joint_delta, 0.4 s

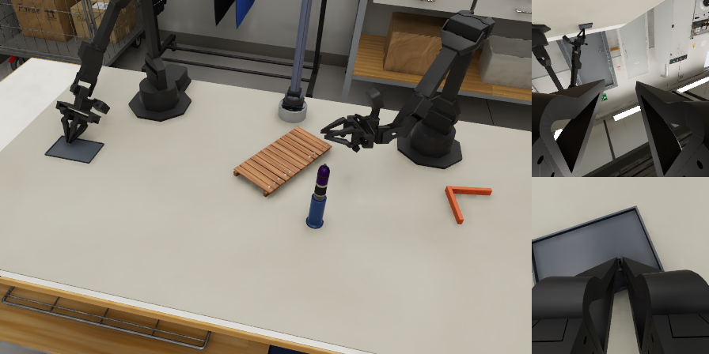R joints -42 -1 147 92 15 -112, 343 -653 17, 58 -17 -80, -28 -96 0, 6. L joints 35 0 141 138 59 10, 333 134 196, 34 -94 1, 91 33 26, 36. Camera 1261 138 887, -72 -12 -69, -21 98 4

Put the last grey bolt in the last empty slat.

R500477509521502465495
